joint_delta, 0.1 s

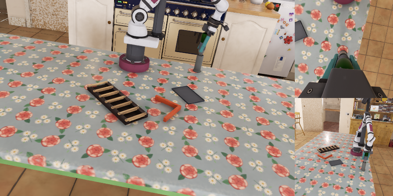R joints -102 32 98 -20 76 162, -80 352 138, 3 -24 -97, -99 -13 0, 37. Camera 1395 191 644, -86 -6 -51, -13 98 12

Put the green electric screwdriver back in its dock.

R501504509509480504463
